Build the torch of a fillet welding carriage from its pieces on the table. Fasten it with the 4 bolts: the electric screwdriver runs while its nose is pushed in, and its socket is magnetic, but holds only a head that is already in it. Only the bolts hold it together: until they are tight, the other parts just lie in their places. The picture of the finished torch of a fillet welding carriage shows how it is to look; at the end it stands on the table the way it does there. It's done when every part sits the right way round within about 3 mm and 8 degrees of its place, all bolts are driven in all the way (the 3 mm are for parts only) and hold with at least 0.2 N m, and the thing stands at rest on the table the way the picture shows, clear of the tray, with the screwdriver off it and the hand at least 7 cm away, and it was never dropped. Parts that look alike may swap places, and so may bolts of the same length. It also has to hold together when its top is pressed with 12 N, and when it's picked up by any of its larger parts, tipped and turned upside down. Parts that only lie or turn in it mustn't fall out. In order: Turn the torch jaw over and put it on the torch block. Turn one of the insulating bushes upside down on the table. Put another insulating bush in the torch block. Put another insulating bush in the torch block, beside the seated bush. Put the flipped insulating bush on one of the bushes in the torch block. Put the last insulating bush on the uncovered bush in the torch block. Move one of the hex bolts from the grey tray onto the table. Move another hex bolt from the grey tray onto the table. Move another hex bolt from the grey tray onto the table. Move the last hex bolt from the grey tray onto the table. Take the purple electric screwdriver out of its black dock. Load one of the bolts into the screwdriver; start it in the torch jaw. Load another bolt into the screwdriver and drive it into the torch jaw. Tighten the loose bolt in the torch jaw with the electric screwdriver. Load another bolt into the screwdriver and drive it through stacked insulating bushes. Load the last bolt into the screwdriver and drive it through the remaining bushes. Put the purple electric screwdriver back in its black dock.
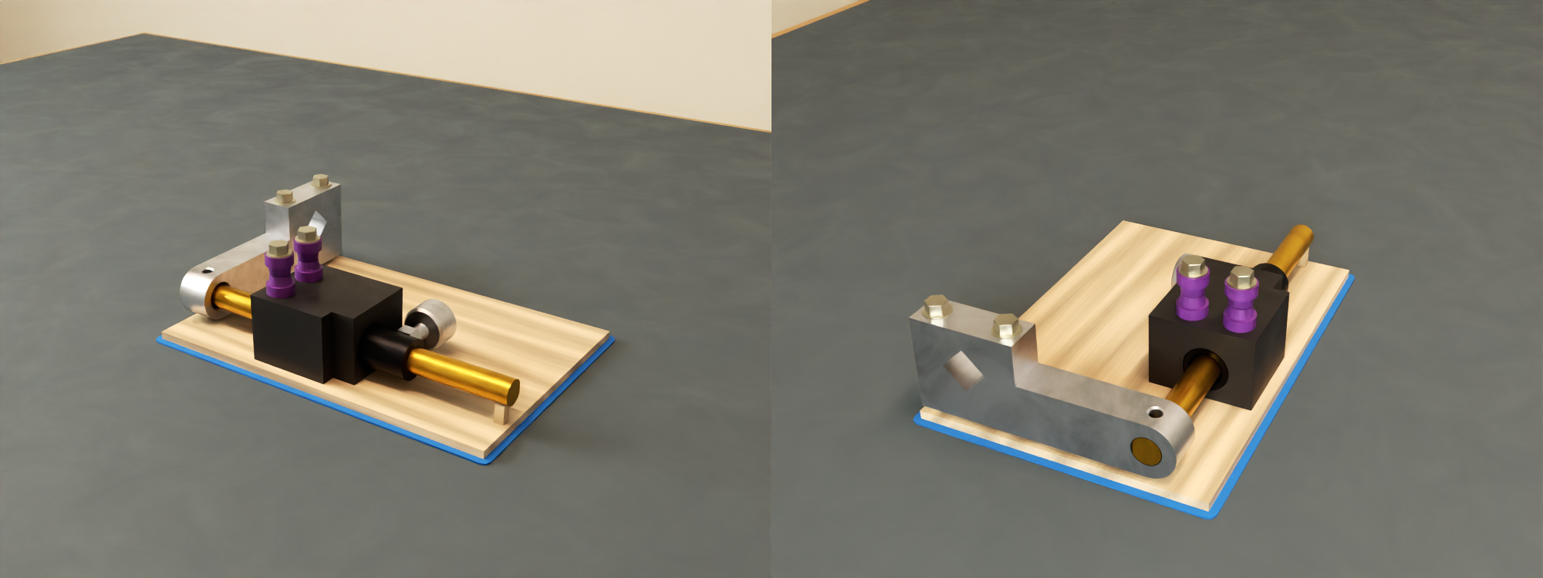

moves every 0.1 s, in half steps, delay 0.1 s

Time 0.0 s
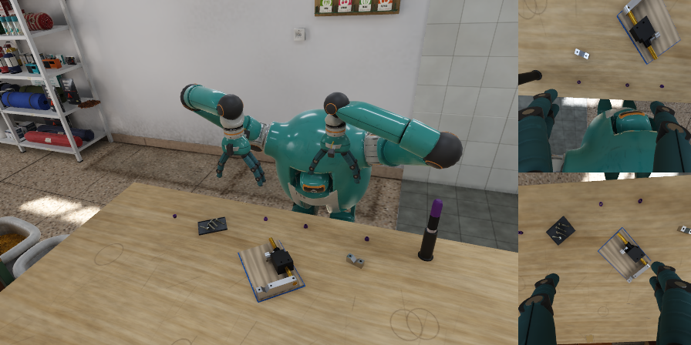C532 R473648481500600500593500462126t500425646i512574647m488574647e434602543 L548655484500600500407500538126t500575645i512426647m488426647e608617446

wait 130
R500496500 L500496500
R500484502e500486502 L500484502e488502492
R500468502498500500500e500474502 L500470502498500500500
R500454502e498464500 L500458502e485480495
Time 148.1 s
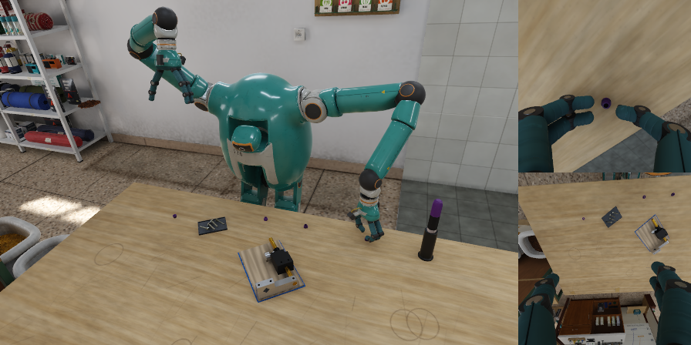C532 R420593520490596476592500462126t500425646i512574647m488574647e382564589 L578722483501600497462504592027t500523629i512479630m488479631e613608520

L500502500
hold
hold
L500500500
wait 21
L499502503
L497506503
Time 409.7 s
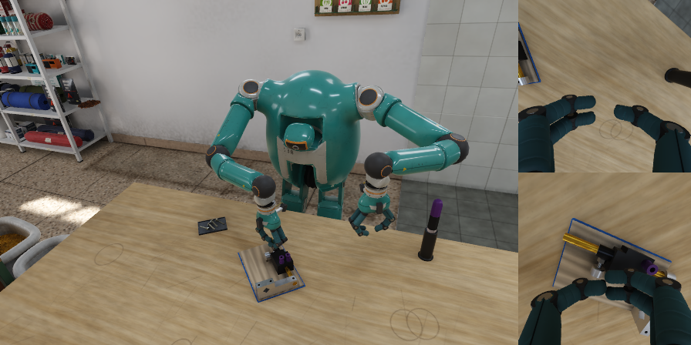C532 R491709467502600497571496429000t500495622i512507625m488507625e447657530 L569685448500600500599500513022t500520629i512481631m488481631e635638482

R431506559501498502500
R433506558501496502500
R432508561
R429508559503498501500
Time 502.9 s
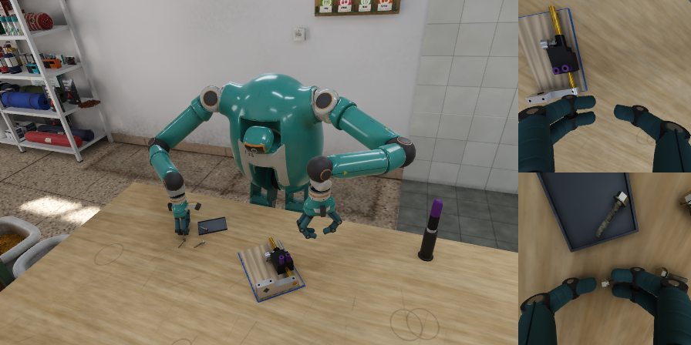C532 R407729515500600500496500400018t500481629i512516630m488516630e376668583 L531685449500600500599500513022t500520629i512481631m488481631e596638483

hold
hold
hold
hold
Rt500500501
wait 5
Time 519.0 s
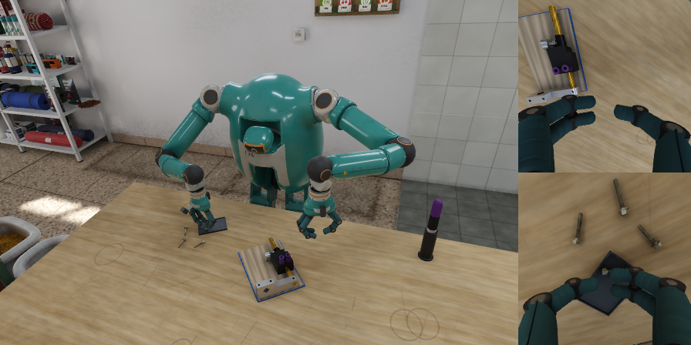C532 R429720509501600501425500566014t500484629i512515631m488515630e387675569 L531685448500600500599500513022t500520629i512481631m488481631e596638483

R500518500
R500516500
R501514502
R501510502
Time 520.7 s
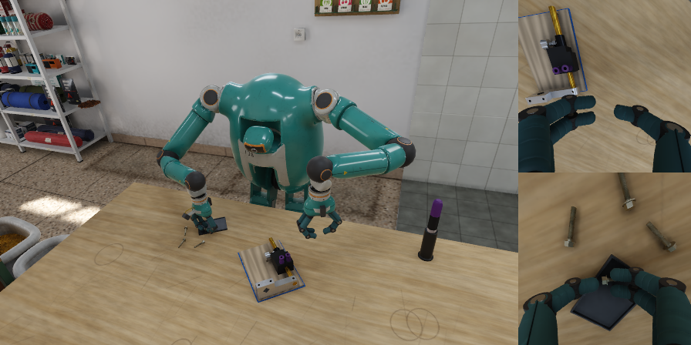C532 R429727509500600500425500566014t500484629i512515631m488515630e388677571 L531685449500600500599500513022t500520629i512481631m488481631e596638483

R500506500
R500506500
R501506502
R501508502t500499501
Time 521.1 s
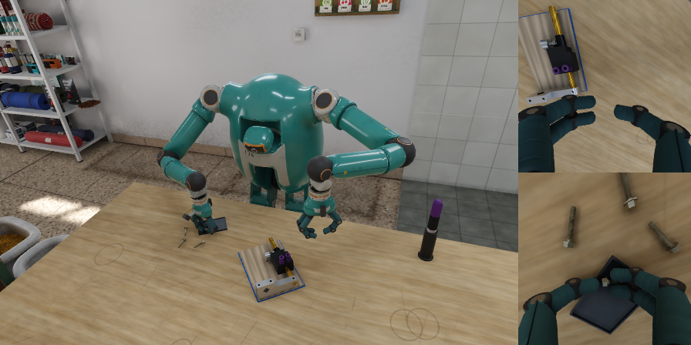C532 R429727509500600499425501566013t500485628i512515631m488515630e388677571 L531685449500600500599500513022t500520629i512481631m488481631e596638483

R500500500
hold
Rt500499502
Rt500499502
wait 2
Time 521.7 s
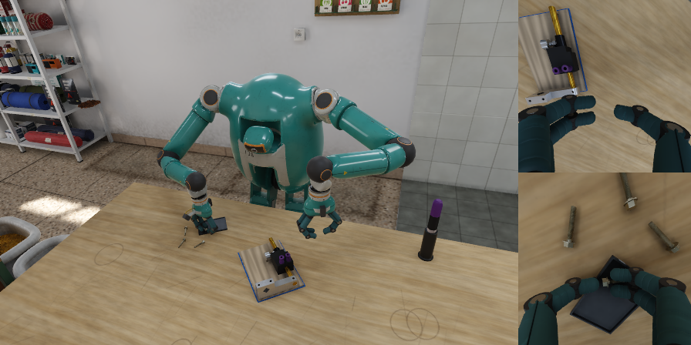C532 R429727509500600499425501566013t500484629i512515631m488515630e388677571 L531685449500600500599500513022t500520629i512481631m488481631e596638483

Rt500498502
hold
R499502503t500501501i500497500m500498500
Rt500504500i500495500m500495500
Rt500505500i500495500
Ri500495500m500495500
Rt500503500i500495500m500495500
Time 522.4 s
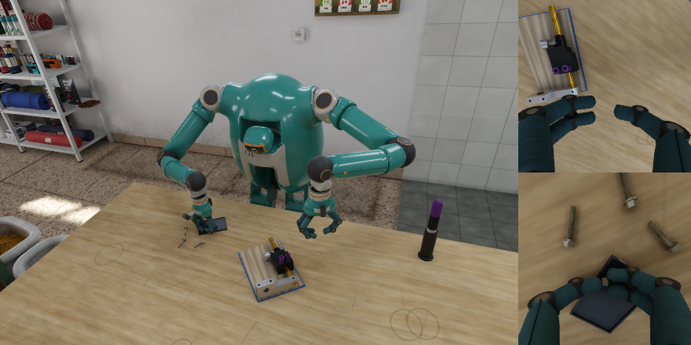C532 R429727509500600499425501566005t500488629i512511631m488511630e388677571 L531685449500600500599500513022t500520629i512481631m488481631e596638483

Rt500503500i500495499m500495500
Rt500499500i500499499m500498500
Rt500500499i500499499m500500499
R500502500
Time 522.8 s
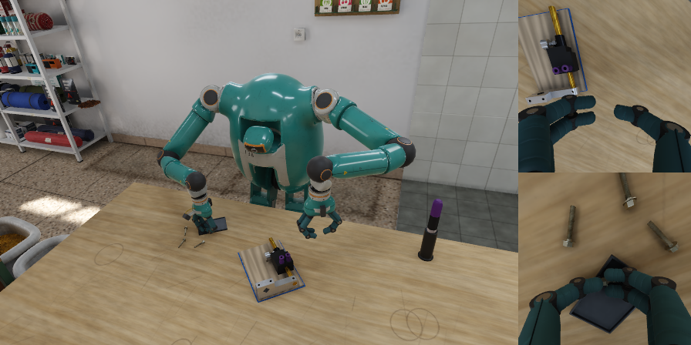C532 R429727509500600500425500566002t500489629i512508631m488507631e388677571 L531685449500600500599500513022t500520629i512481631m488481631e596638483

Rt500502499i500498499m500499499
hold
Rt500502500
hold
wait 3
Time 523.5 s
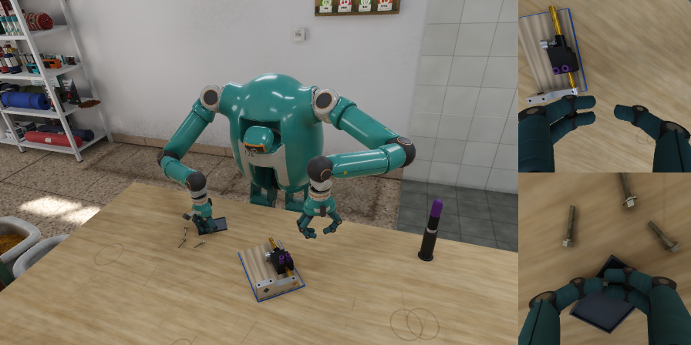C532 R429727509500600500425500566001t500490629i512508631m488508630e388677571 L531685449500600500599500513022t500520629i512481631m488481631e596638483

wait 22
R500496500
R500488500
R503480497500498500500
R508474492500494500500
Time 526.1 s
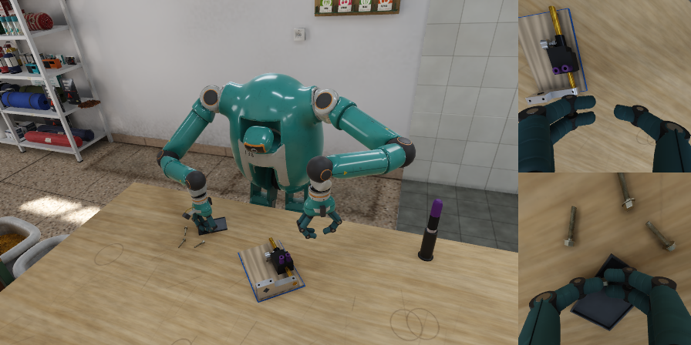C532 R429725509500600500425500566001t500490629i512508631m488508630e388677571 L531685449500600500599500513022t500520629i512481631m488481631e596638483

R517478482500484500500
R527492471500474500500
R537502459502466499500
R546504449502458499500
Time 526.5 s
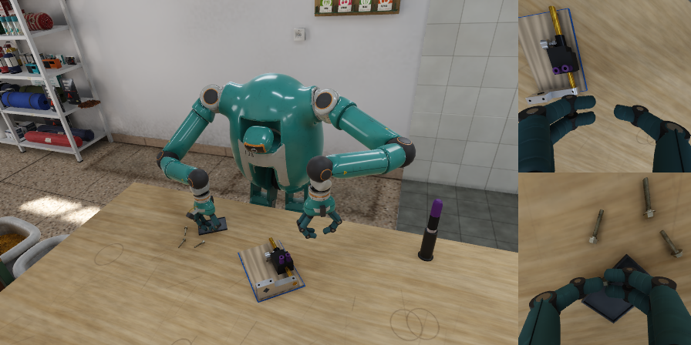C532 R434722504500600500416500554001t500490629i512508631m488508630e389676565 L531685449500600500599500513022t500520629i512481631m488481631e596638483

R548504448500456500500
R542506455500462500500
R530510468500474500500
R517516482498484501500
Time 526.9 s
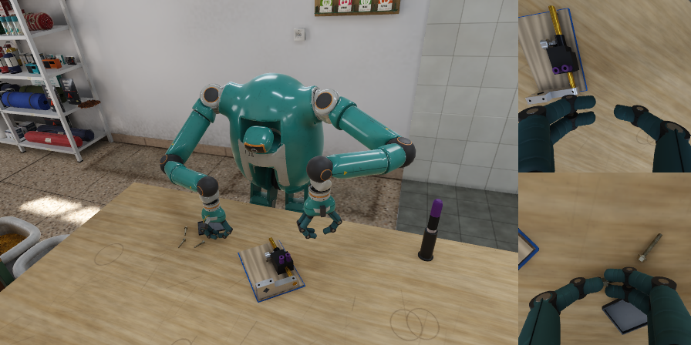C532 R443723494500600501404500526001t500490629i512508631m488508630e396673552 L531685448500600500599500513022t500520629i512481631m488481631e596638483

R508518492
R503516497
R500512500
hold
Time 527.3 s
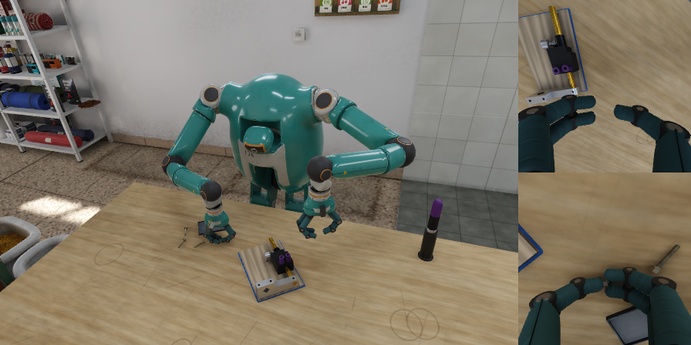C532 R445727492500600500402500522001t500490629i512508631m488508630e399674550 L531685449500600500599500513022t500520629i512481631m488481631e596638483

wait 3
Rm500498499
hold
hold
R502502499
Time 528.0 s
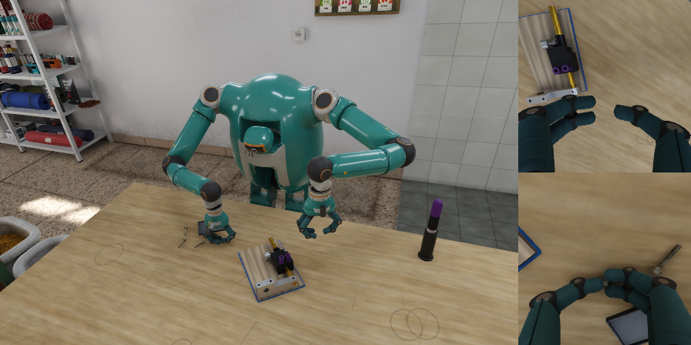C532 R445727492500600500402500522001t500490629i512508631m488507630e399674551 L531685449500600500599500513022t500520629i512481631m488481631e596638483

R502504499i500499500
R502506499
R500506500
R500500500
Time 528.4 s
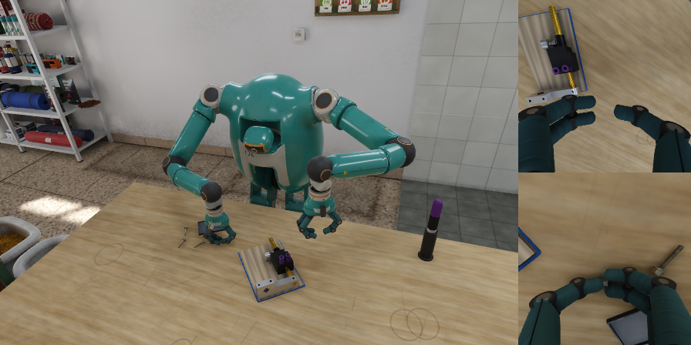C532 R445728492500600500402500522001t500490629i512508631m488507630e399674550 L531685449500600500599500513022t500520629i512481631m488481631e596638483

hold
Ri500498499m500499500
hold
hold
